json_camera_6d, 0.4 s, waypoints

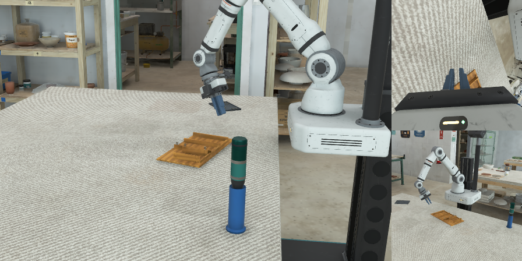R 99 -73 1924, 29 95 -10, 61 -27 -75, 11. Base. Camera 1335, 1 -95 -30
{"arm": {"position": [0.099, -0.073, 1.924], "rotation": [0.736, -0.158, 0.658, 0.610, -0.266, -0.746], "gripper": 0.011}, "base": [0.000, 0.000, 0.000]}

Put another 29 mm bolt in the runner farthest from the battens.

{"arm": {"position": [0.125, -0.120, 2.078], "rotation": [0.804, 0.276, 0.526, 0.582, -0.188, -0.791], "gripper": 0.011}, "base": [0.000, 0.000, 0.000]}
